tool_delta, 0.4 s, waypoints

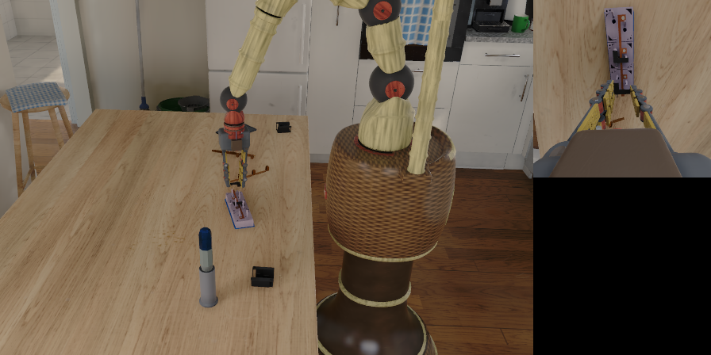R -92 859 1502, 0 100 0, -97 0 -24, 32. Base. Camera 944, 1 49 87, 100 -1 0

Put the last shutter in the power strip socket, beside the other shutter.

R500501512500500500494
